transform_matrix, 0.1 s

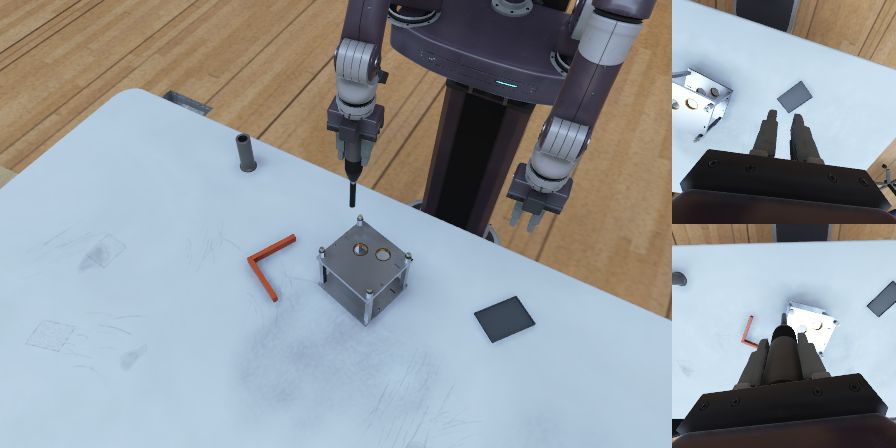R 433 -130 1101, -1 0 -100, -15 99 0, 38. L 383 210 1050, 0 0 -100, -7 100 0, 22. Base. Camera 1067 190 1863, -50 -29 -81, -49 87 0
right matrix: -0.988 -0.152 -0.009 0.433 -0.152 0.988 -0.004 -0.130 0.009 -0.003 -1.000 1.101; gripper: 0.038
left matrix: -0.997 -0.072 0.000 0.383 -0.072 0.997 0.001 0.210 0.000 0.001 -1.000 1.050; gripper: 0.022
base: 0.000 0.000 0.000

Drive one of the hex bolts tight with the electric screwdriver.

right matrix: -0.979 -0.203 -0.014 0.438 -0.203 0.979 0.003 -0.108 0.013 0.005 -1.000 1.099; gripper: 0.000
left matrix: -0.997 -0.072 0.000 0.382 -0.072 0.997 0.000 0.211 0.000 0.000 -1.000 1.050
